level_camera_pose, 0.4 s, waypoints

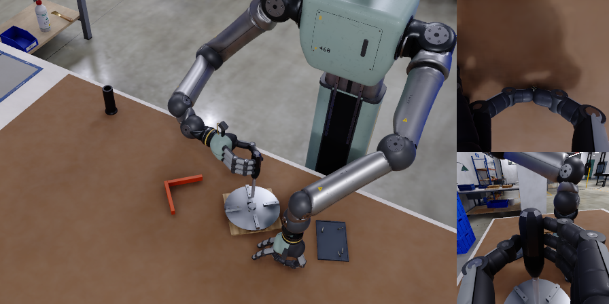R 105 1236 1120, 81 4 -58, -58 -2 -81, 23, tips 0 -21 145, 23 20 146, 0 19 146, -23 19 147. L 207 1475 917, -4 100 1, 91 4 -41, 0, tips 0 8 129, 23 -93 137, 0 -5 131, -23 -91 138. Base. Camera 1477, 2 73 68, 100 -2 0
R526809530581504442442498419023t500500500i500500500m500500500r500500500 L552869479496600501591504459000t500500500i500500500m500500500r500500500 B500500500

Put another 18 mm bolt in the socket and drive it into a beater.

R526809530581504442442498419008t500526489i500484494m500486495r500486495 L552865479497600501591503459000t500497499i500503502m500504498r500505504
